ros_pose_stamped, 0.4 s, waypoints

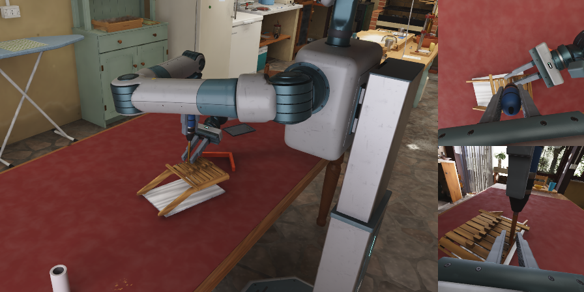R 531 30 859, -8 91 -41, 100 9 -1, 27. L 532 26 979, 1 0 -100, -28 -96 0, 36. Camera -262 1065 1594, 48 -75 -46, -82 -56 6
right_pose: {position: {x: 0.5307, y: 0.0304, z: 0.8586}, orientation: {x: -0.568, y: -0.618, z: -0.366, w: 0.403}}
right_gripper: {position: 0.0267}
left_pose: {position: {x: 0.5322, y: 0.0256, z: 0.9788}, orientation: {x: -0.990, y: 0.140, z: -0.006, w: 0.001}}
left_gripper: {position: 0.0359}

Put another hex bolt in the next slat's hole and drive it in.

right_pose: {position: {x: 0.5303, y: 0.0298, z: 0.8569}, orientation: {x: -0.569, y: -0.620, z: -0.364, w: 0.399}}
left_pose: {position: {x: 0.5322, y: 0.0257, z: 0.9748}, orientation: {x: -0.990, y: 0.140, z: -0.006, w: 0.001}}
left_gripper: {position: 0.0001}
